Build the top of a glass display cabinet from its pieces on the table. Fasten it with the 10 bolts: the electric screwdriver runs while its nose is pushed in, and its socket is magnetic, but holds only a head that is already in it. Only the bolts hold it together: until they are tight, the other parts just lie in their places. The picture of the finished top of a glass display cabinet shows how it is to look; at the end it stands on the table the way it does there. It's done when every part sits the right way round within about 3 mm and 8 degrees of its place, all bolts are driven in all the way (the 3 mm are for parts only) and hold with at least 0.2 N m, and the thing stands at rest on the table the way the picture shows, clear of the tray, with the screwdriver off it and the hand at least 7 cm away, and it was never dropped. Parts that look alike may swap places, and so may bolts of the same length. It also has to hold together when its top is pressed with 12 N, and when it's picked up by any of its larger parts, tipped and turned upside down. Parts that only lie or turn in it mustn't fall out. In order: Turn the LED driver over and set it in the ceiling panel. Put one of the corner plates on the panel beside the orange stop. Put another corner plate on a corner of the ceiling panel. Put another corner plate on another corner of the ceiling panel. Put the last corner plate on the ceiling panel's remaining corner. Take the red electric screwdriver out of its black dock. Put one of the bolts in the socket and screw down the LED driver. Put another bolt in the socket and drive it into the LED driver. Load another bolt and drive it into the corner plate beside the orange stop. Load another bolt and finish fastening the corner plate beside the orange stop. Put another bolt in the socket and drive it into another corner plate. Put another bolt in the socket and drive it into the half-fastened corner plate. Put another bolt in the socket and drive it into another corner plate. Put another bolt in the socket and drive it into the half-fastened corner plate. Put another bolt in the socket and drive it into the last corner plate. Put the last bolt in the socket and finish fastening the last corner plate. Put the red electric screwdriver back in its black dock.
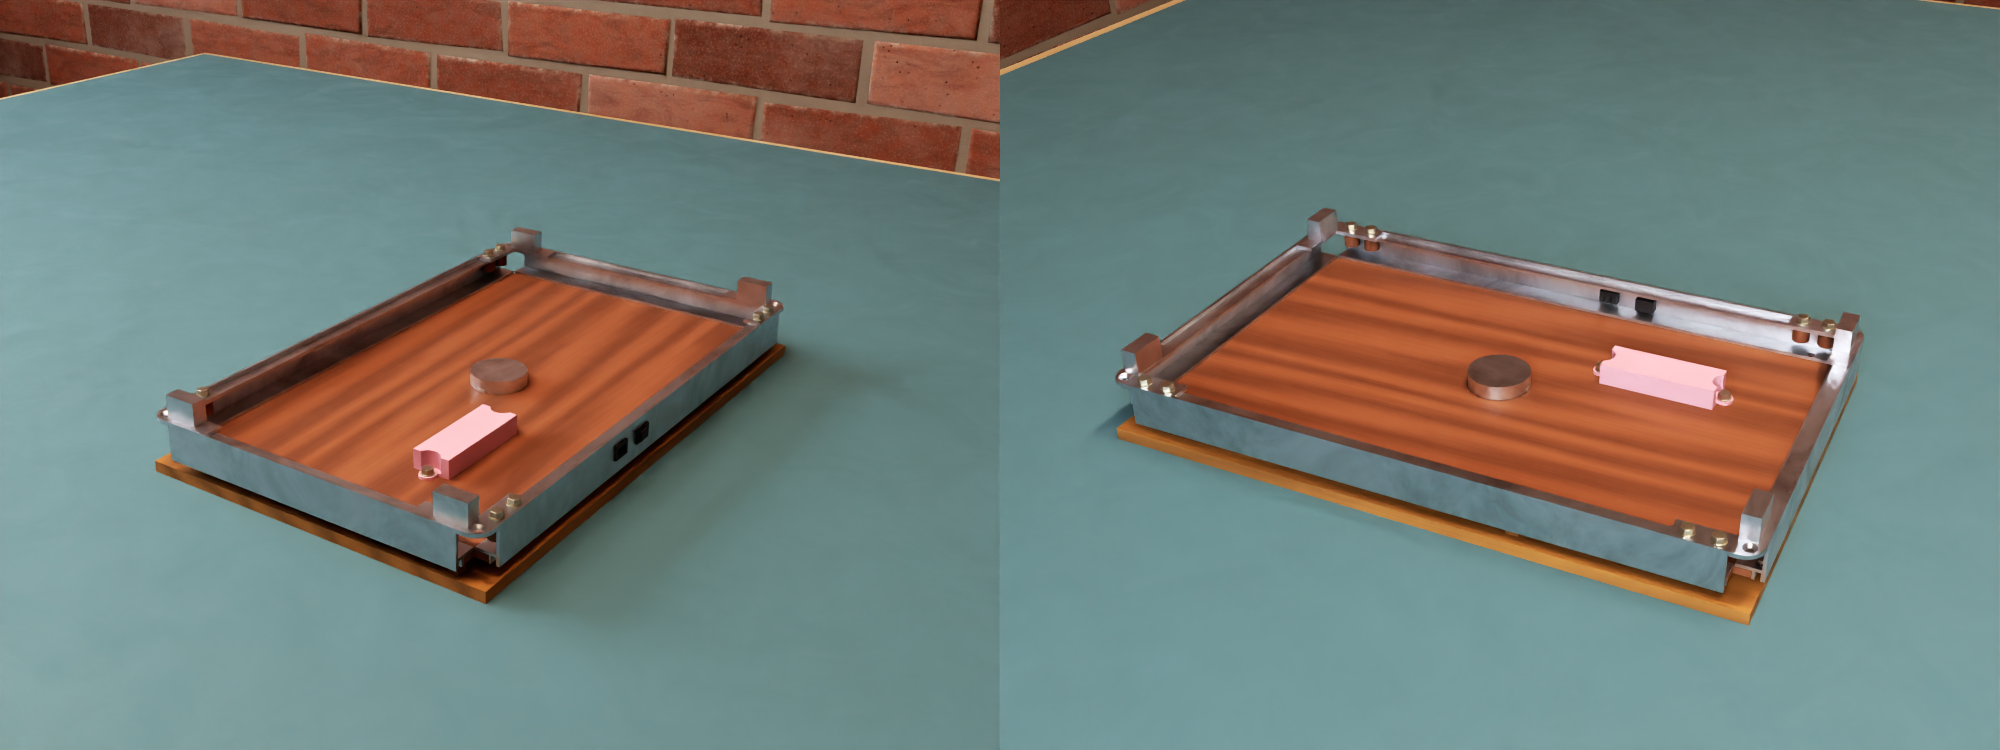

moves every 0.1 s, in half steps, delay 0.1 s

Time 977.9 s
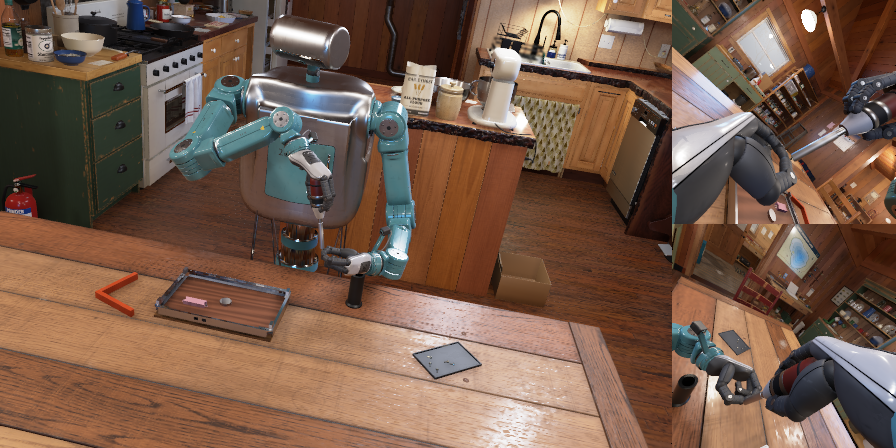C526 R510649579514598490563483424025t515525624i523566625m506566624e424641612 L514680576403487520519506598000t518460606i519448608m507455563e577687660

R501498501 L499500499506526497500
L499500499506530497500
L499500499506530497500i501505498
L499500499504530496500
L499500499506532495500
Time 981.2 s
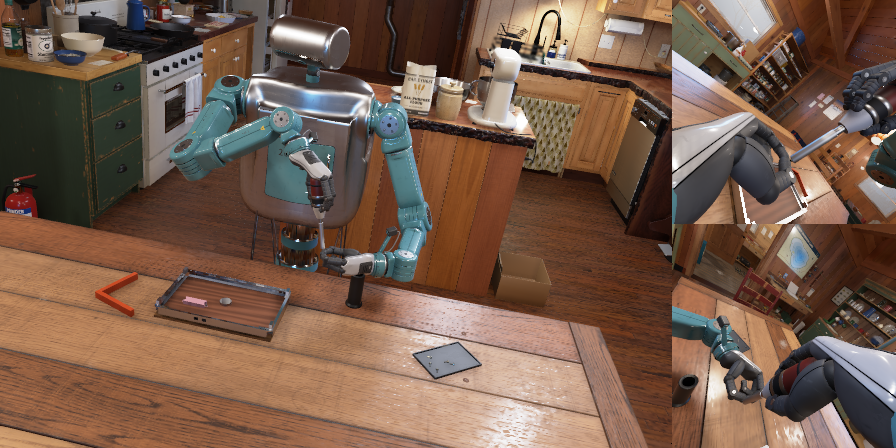C526 R510649579514598490563483424025t516525624i523566625m506565624e424641612 L515680576409499541541501591000t517459606i519449608m507456565e585682648

Ri499486495 L503510497i501503498
Rt503533487 L506518497
L504522499
L501518499
L501510499
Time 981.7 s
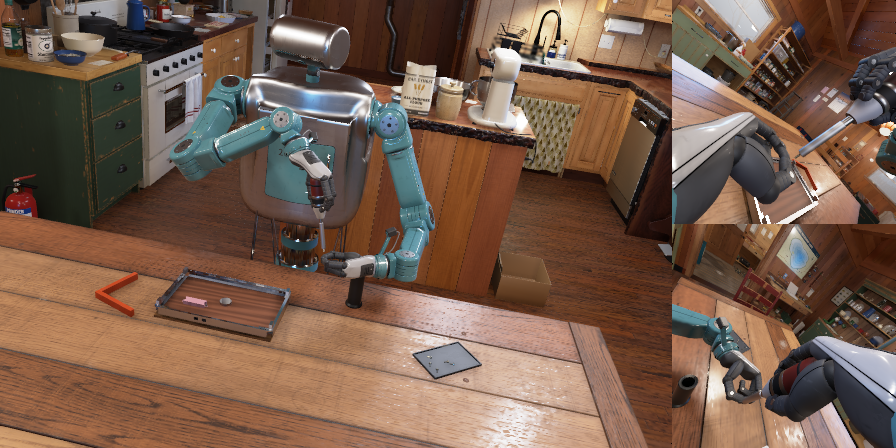C526 R511649579514598490563483424025t516525624i524566625m507566624e424641612 L516684576409505541541501591000t518459606i520449608m506455564e587682647

hold
hold
R500498500
hold
hold
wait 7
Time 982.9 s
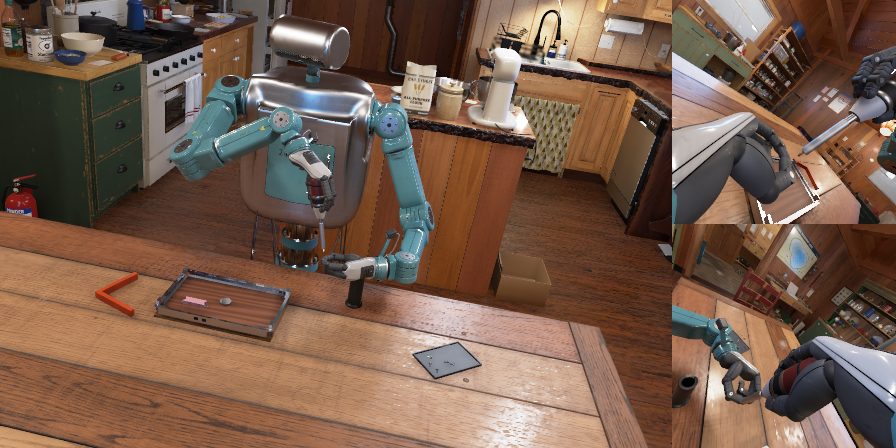C526 R511649579514598490563483424025t516525624i524566625m507566624e424641612 L516684575409505541541501591000t518459606i520449608m506455564e586682647

Rm499487494
hold
hold
hold
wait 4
B495507500
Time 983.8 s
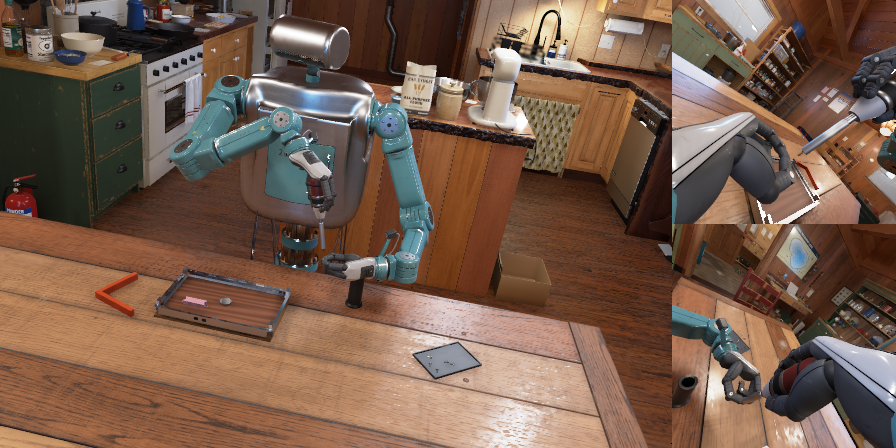C526 R511649579515598490563483424025t516525624i524566625m506565624e424641612 L516684575409505541541501591000t518459606i520449608m506455564e586682647

B485519500
B477529500
B474533501
B477529501
B486518500
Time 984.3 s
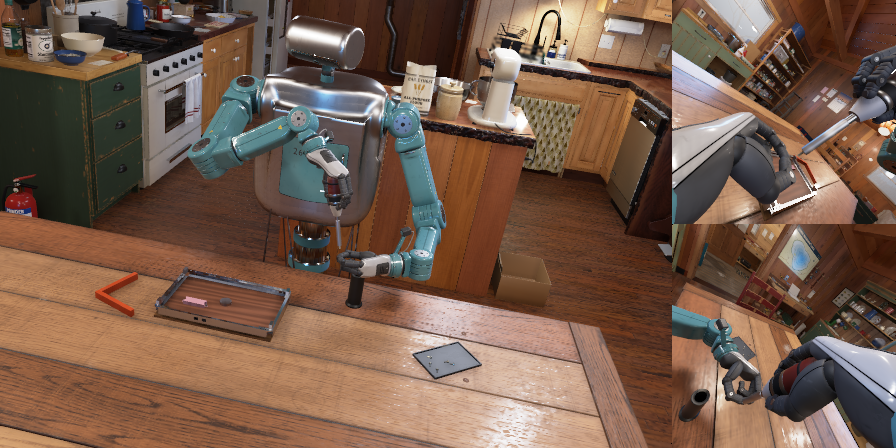C526 R523649586515598490563483424025t516525624i524566625m506565624e437641619 L529684582409505541541501591000t518459606i520449608m506455564e599682654

hold
hold
hold
hold
hold
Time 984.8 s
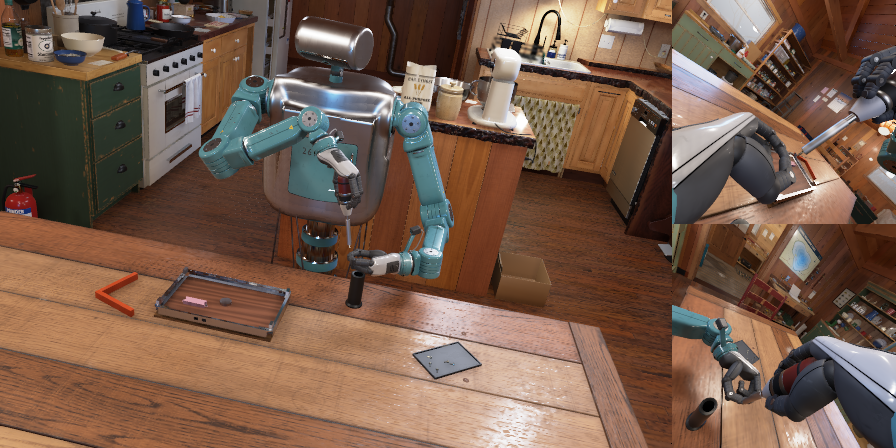C526 R528649588515598490563483424025t516525624i524566625m506565624e441641621 L533684585409505541541501591000t518458606i520449608m506455564e603682657

hold
hold
hold
hold
hold
hold
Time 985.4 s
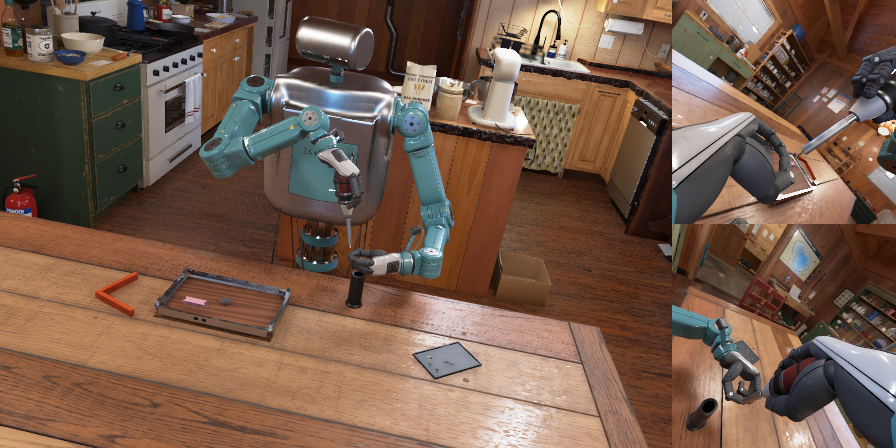C526 R528649588515598490563483424025t516525624i524566625m506565624e442641621 L533684585409505541541501591000t518459606i520449608m506455564e604682657

hold
hold
hold
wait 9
Ri497486496
hold
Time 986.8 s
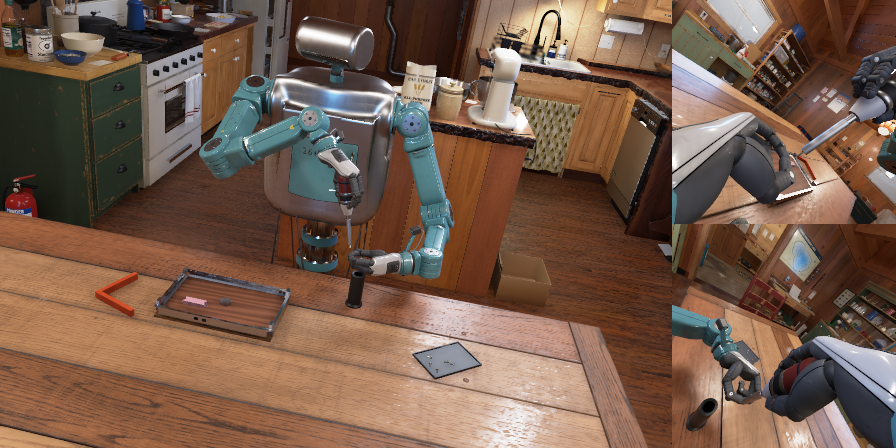C526 R528649588515598490563483424025t516525624i524566625m506565624e442641621 L533684585409505541541501591000t518459606i520449608m506455564e604682657

hold
hold
hold
hold
hold
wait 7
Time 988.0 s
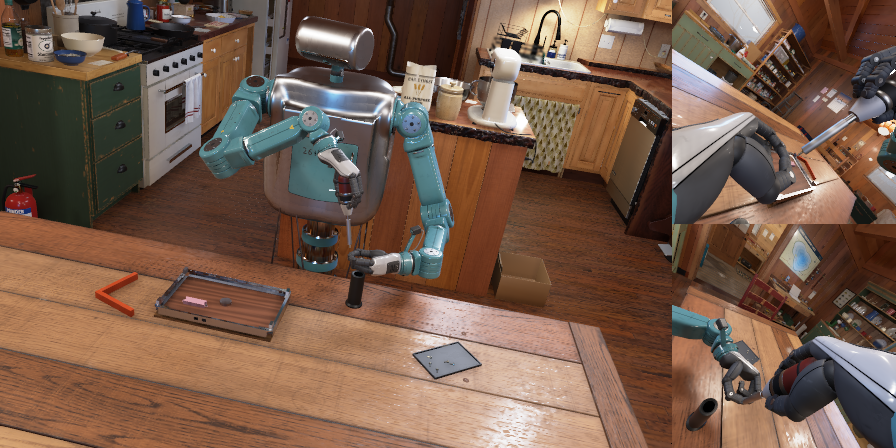C526 R528649588515598490563483424025t516525624i523566625m506565624e442641621 L533684585409505541541501591000t518459606i520449608m506455564e604682657

hold
Rm500487495
hold
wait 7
Rt502533487
hold
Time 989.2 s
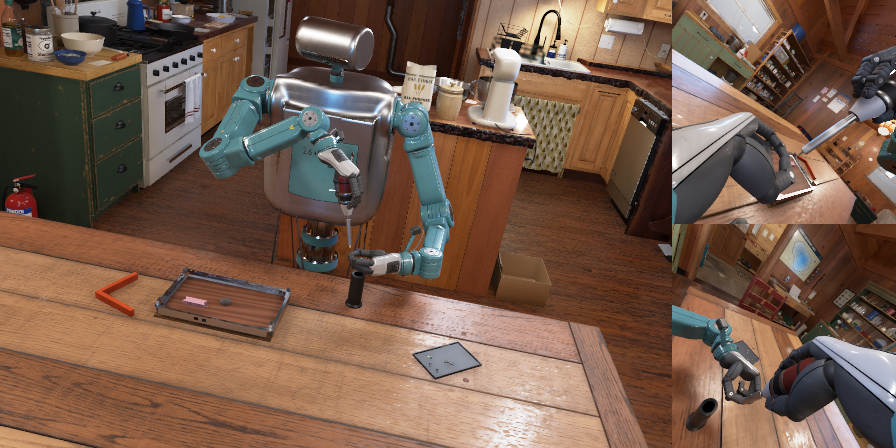C526 R528649588515598490563483424025t516525624i523566625m506566624e442641621 L533684585409505541541501591000t518459606i520449608m506455564e604682657

hold
hold
hold
hold
hold
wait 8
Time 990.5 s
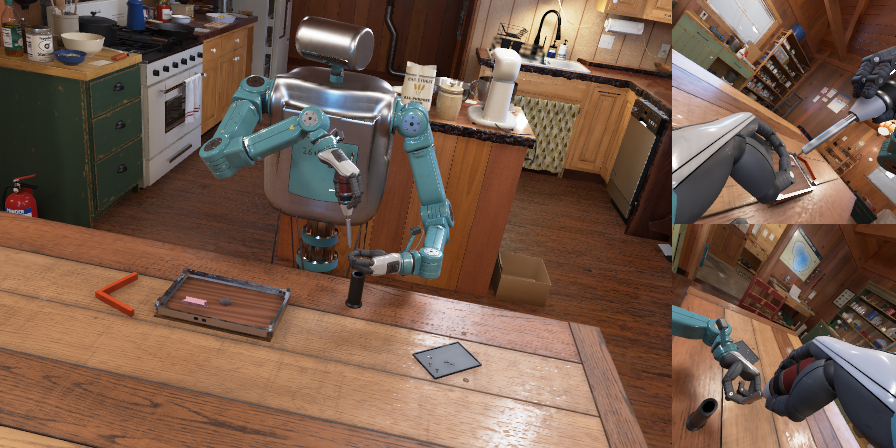C526 R528649588515598490563483424025t515525624i523566625m506566624e442641621 L533684585409505541541501591000t518459606i520449608m506455564e604682657

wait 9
R493500501 L501500499
R470508503504500504500 L510502493497500494500
R452516503505502506500 L515502489496500493500
R464512502504502504500 L510500491e535478482
R487504501 L503500497499500499500e553466479
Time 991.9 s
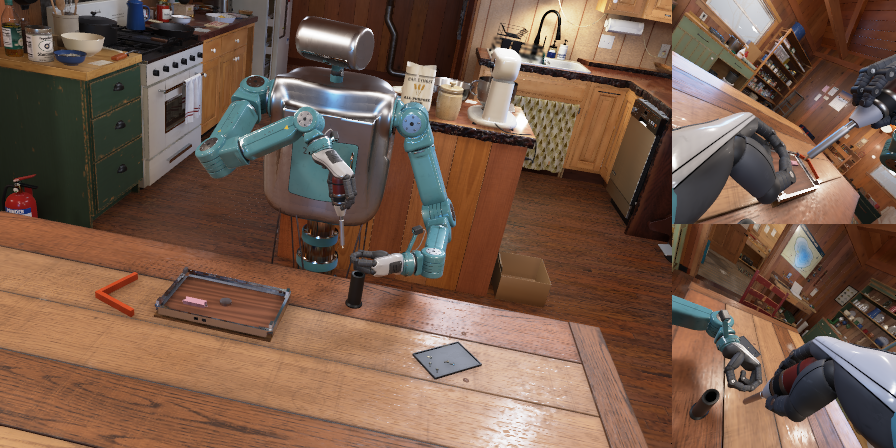C526 R521651588512599492563486423025t515525624i523566625m506566624e436642623 L535685583409509541541501591000t518458606i520449608m506455564e607680654

L503500500499500499500e558458477
Le551458476
Le544458474
Le538460474
Le534460472
